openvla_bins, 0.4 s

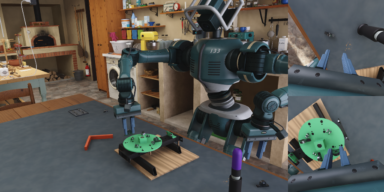R -65 154 1070, 7 96 26, -94 15 -31, 21. L 395 212 876, -3 93 38, -99 3 -15, 38. Base. Camera 584, -5 -96 -28

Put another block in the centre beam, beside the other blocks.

127 141 132 131 134 133 0 152 170 130 110 145 120 87 128 128 128
